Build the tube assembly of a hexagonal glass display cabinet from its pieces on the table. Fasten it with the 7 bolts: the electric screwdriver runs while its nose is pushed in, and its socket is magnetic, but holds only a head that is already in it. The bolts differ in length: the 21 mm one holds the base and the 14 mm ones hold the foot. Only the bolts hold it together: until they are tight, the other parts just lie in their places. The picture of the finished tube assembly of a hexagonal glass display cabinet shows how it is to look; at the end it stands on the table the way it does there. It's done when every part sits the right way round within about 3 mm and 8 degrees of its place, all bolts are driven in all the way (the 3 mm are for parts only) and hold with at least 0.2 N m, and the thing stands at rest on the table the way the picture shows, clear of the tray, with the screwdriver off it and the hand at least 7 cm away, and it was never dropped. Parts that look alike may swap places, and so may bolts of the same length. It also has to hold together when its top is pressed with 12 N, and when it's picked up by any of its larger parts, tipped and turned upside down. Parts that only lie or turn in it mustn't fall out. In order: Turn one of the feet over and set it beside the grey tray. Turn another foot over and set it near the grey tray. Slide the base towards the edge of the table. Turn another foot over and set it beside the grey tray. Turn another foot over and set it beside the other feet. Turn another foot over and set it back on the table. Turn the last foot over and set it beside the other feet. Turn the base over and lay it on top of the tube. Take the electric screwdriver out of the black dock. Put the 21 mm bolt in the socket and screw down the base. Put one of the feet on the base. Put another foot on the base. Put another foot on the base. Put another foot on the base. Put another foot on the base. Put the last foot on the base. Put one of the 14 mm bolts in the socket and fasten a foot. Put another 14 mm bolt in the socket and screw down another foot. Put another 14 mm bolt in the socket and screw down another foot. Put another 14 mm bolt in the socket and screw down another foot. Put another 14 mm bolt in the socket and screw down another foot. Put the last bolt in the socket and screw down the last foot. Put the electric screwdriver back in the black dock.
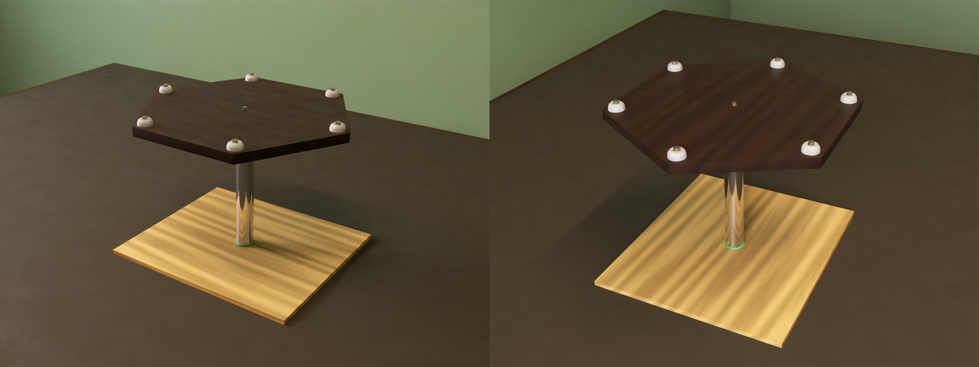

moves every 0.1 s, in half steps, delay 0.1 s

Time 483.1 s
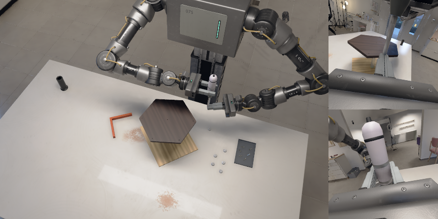C556 R552753447595500469469500405034e426748488 L545789448400508497497500600000e672756460

L498496501499500511500
L498496501499500511500
L498498501499500508500
L498502501
L500504503
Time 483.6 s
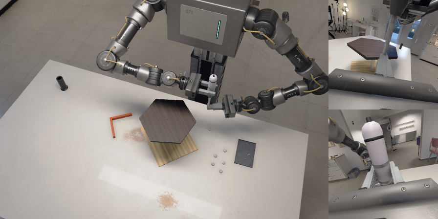C556 R552753447595500468468500405034e426748488 L545789448400501496496500600000e671758461

L501504502
hold
hold
hold
hold
hold
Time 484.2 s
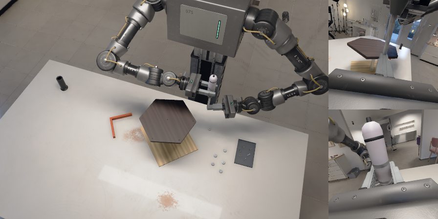C556 R552754447595500468468500405034e426748488 L545790448400501496496500600000e671759462

hold
hold
hold
hold
hold
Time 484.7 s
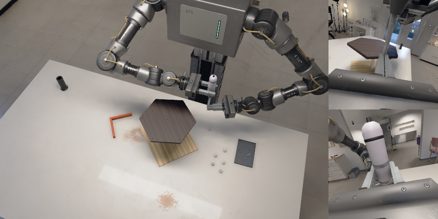C556 R552754447595500468468500405034e426748488 L545790448400501496496500600001e671759462

L498498501501500502507
hold
hold
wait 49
L500500500500500500540
L500500500500500500540
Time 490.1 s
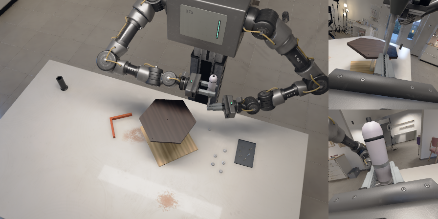C556 R552754447595500468468500405034e426748488 L545790448400501496496499600002e671759462

L501500502500500500540
L501500502500500500540
L501500502500500500540
L500500500500500500540
L498500501500500500540
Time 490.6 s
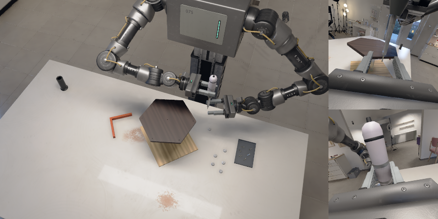C556 R552754447595500468468500405034e426748489 L545790448400500496496499600060e671759462

hold
hold
L500500500
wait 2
L501500502
L506500501
L513500503
